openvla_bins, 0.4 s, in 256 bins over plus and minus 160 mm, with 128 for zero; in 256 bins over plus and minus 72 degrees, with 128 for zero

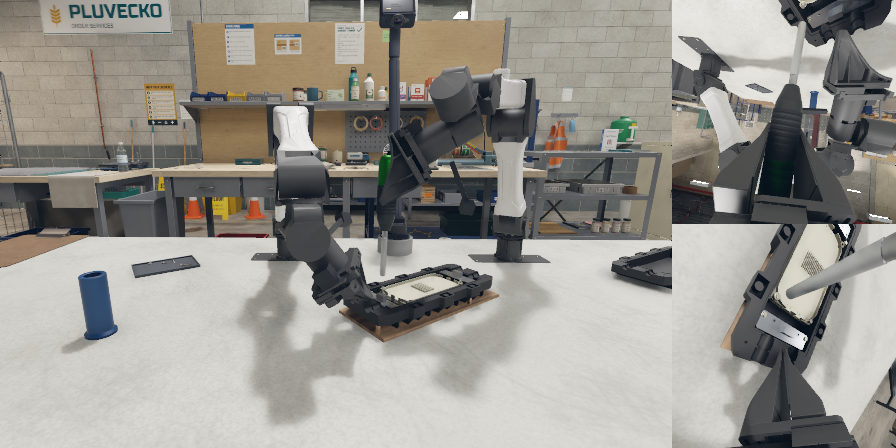R 55 121 629, 59 77 23, 80 -50 -33, 2. L 92 -46 658, -84 48 26, -19 18 -96, 35. Camera 312, 0 -98 -22

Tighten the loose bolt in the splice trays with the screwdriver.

128 128 128 128 128 128 7 128 128 128 128 128 128 84
